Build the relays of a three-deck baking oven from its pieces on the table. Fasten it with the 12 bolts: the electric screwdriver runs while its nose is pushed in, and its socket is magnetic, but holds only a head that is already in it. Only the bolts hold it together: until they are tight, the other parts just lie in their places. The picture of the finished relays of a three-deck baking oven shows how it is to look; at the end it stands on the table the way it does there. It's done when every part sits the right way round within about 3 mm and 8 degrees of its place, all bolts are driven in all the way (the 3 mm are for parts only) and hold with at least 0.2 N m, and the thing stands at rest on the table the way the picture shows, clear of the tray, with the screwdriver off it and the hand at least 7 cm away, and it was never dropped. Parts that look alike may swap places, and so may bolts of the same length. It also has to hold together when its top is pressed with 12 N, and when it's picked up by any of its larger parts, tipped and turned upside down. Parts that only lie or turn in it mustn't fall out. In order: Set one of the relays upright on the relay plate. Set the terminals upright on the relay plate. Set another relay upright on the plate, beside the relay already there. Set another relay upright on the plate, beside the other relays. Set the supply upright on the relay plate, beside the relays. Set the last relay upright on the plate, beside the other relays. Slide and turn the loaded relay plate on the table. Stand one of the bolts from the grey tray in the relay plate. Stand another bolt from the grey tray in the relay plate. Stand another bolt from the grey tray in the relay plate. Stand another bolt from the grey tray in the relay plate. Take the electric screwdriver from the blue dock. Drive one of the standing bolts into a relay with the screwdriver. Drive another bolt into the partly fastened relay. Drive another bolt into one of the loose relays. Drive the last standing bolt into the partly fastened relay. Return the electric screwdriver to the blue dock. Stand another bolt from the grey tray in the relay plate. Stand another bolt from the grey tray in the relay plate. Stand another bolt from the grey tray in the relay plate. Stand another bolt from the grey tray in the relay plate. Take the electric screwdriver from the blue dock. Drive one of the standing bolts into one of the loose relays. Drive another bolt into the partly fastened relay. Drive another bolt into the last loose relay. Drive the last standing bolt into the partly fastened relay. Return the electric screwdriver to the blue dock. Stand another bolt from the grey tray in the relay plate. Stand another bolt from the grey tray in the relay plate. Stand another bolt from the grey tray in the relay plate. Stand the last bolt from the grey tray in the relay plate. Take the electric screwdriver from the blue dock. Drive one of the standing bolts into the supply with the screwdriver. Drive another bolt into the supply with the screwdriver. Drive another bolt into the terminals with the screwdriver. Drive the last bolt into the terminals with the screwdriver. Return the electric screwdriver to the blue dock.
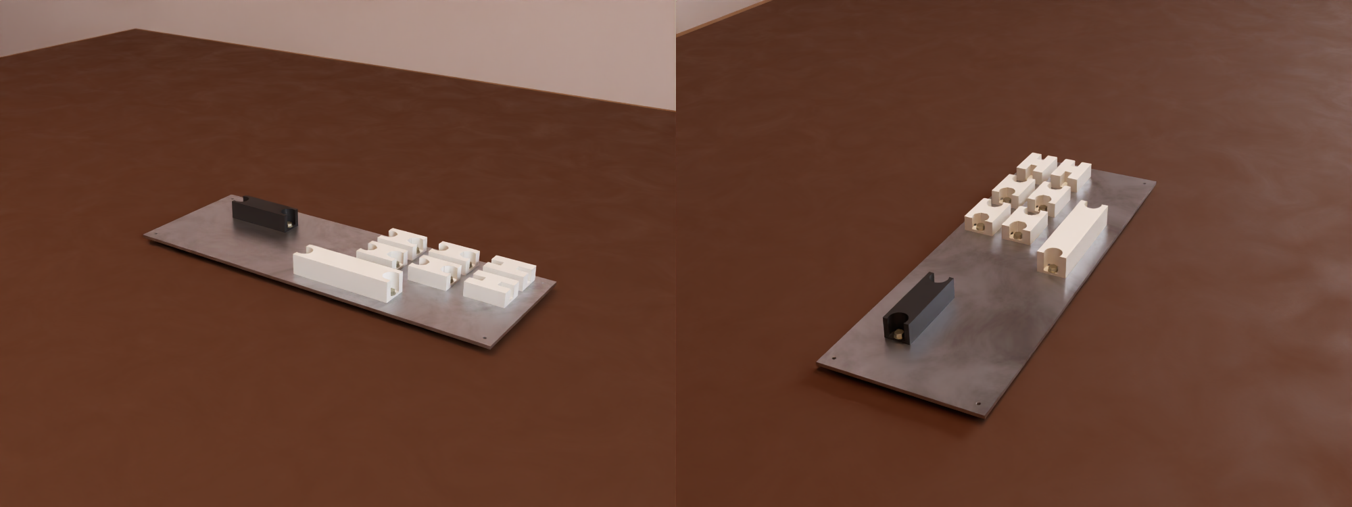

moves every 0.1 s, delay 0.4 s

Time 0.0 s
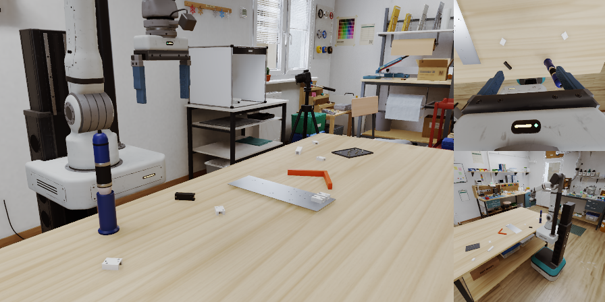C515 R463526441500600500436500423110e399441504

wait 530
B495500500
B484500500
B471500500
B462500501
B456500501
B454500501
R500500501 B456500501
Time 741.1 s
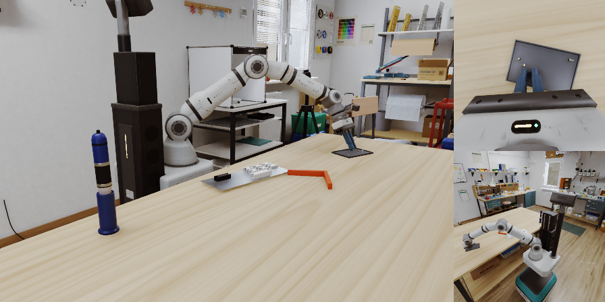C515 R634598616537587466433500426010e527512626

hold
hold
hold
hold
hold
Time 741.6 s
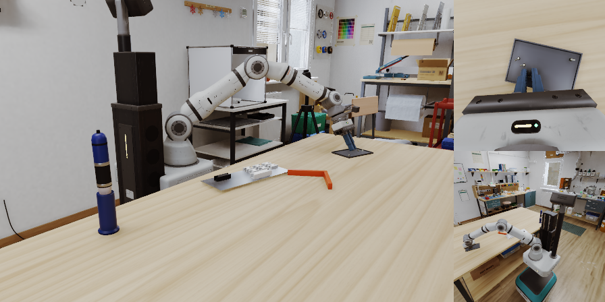C515 R634600616537587466433500426010e527513626

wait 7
R500499499
R500496499
R499492498
R496487497501502499500
R489486493503505499500
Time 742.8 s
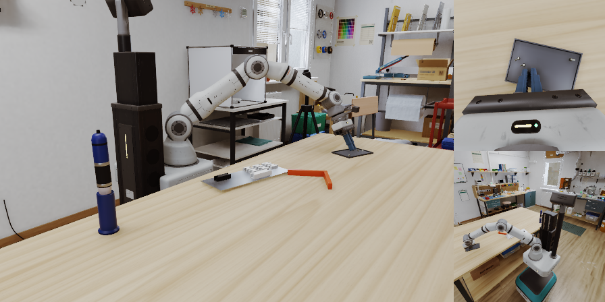C515 R634600616537587466433500426006e527513626

R481486487505508499500
R472490482508512499500
R464493478510516499500
R458495476511518499500
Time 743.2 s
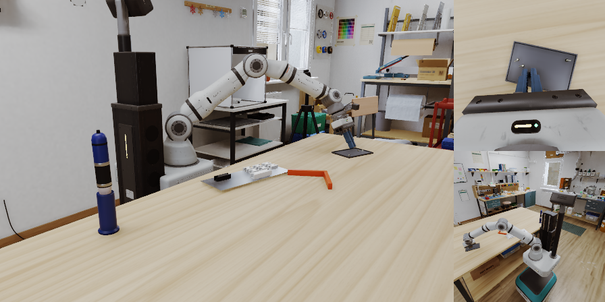C515 R633596615537587467431501427006e526511625

R455496474511519499500
R454497473511520500500
R455499473510520500500
R456500473510521501500
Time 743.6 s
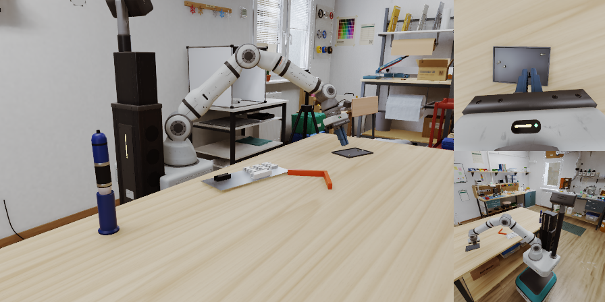C515 R621592607533590471419511442006e518502621

R456499474510521501500
R455498474510521501500
R454498474509521501500
R455499473508521502500
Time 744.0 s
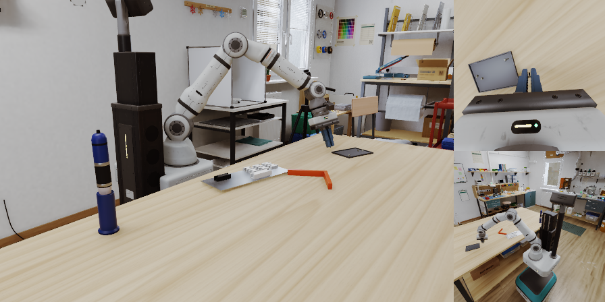C515 R601591596526594476406519470006e506491614

R456500472508521502500
R455499472508521502500
R454497472507521502500
R455497472507521503500
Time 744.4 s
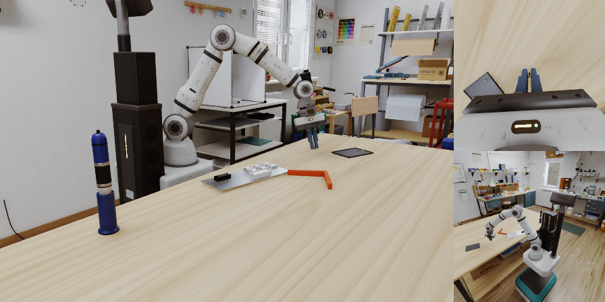C515 R583591585519597483402520503006e495484609

R457499473506521503500
R458500475506521504500
R456499476506522504500
R456499475505521504500
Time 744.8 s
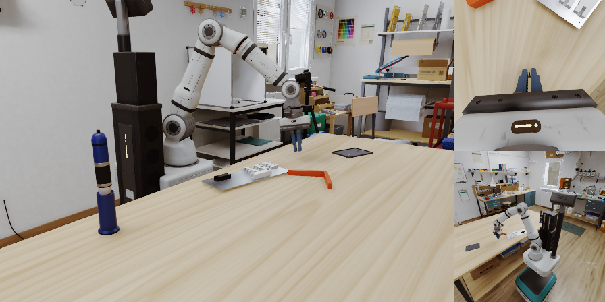C515 R564590574513599489407516534006e484480605

R459500476504519504500
R467503480504516504500
R476505485503512503500
R485507491501508503500
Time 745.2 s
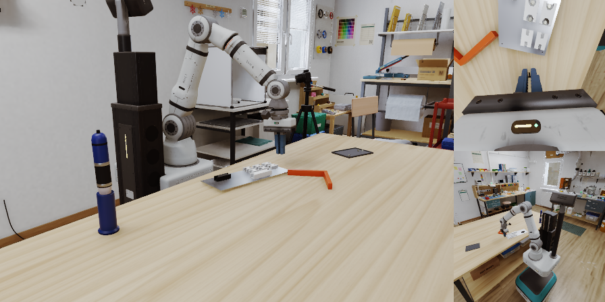C515 R545590563506600496422507563006e476477602

R493506496
R498505499500501501500
hold
hold
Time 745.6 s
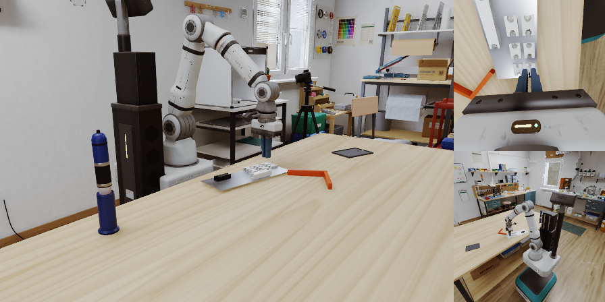C515 R533591556501600500437500578006e471476599

hold
hold
hold
hold
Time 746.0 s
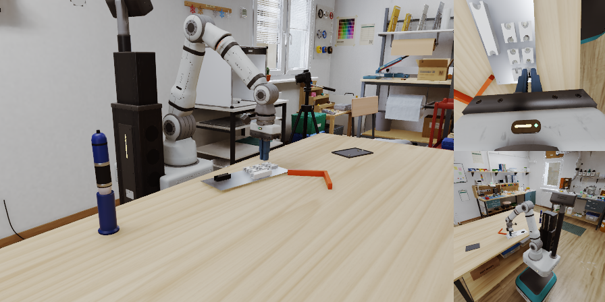C515 R531593555499600500438500579006e472477598

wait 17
R500501500500501499500
R500502500500502499500
R500503500500503500500
R500505500500503500500
R500506501500502500500
R500506501
R500505500
R500504500
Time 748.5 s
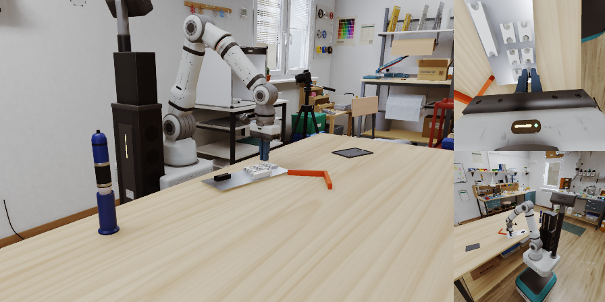C515 R531593555500600500440500580006e472477598

R500503500
R500501500500501500514
R500500500500501500505
hold
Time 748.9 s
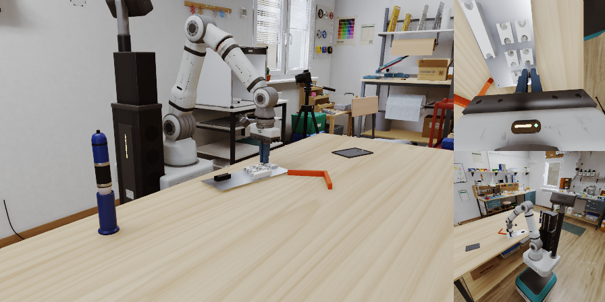C515 R531596555500600500442500581006e473477597

R500500500
hold
hold
hold
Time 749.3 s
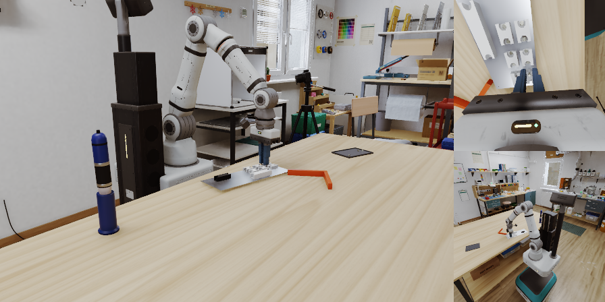C515 R531596555500600500443500582017e474478597

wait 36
R500499500
R500497500
R501493501
R505490503500499499500
R511488506501499498500
R520488511503500497500
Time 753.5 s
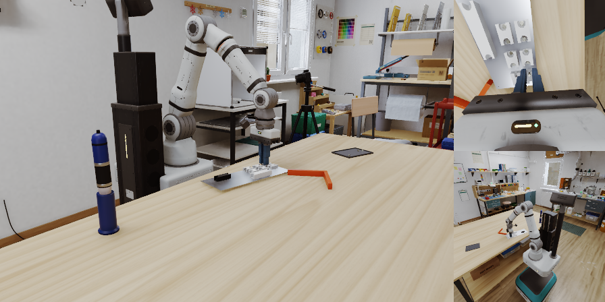C515 R531596555500600500443500582011e474478597

R528491515504500496500
R536495520505499495500
R541498523505499493500
R544499526506499492500
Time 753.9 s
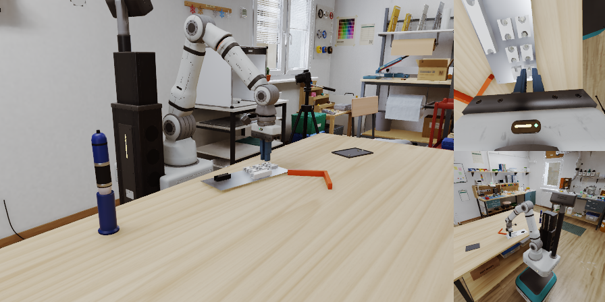C515 R534593556501600501442500581011e472477598

R544498527506499492500
R543500526506499493500
R542501525506500493500
R543501524506500492500
